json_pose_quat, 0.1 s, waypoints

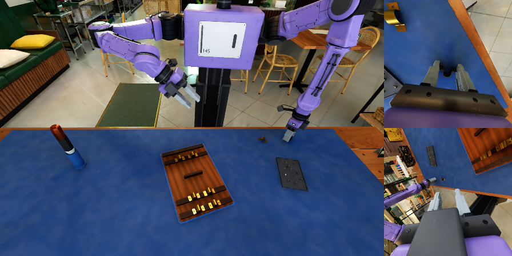R 440 -98 266, 0 71 -71, 0 -71 -71, 36. L 323 381 18, 0 0 -100, -75 66 0, 41. Base. Camera 989 -58 634, -74 -5 -68, -9 100 2
{"right": {"position": [0.440, -0.098, 0.266], "rotation": [0.383, -0.924, 0.000, 0.001], "gripper": 0.036}, "left": {"position": [0.323, 0.381, 0.018], "rotation": [0.002, 0.411, -0.911, -0.001], "gripper": 0.041}, "base": [0.000, 0.000, 0.000]}

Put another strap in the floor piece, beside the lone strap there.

{"right": {"position": [0.438, -0.070, 0.238], "rotation": [0.383, -0.924, -0.005, -0.002]}, "left": {"position": [0.323, 0.381, 0.047], "rotation": [0.001, 0.412, -0.911, -0.001], "gripper": 0.031}}
